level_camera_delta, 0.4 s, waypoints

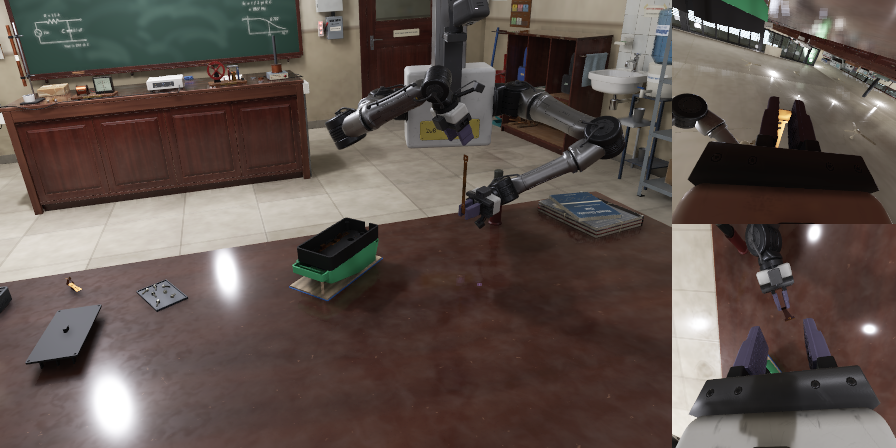R 322 372 1387, 44 87 24, 45 2 -89, 46. L 358 619 1429, -83 12 -55, 56 13 -82, 15. Base. Camera 779, -2 41 91, 100 6 0

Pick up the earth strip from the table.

R515522505500501500505 L516493491483513504485 B500500500
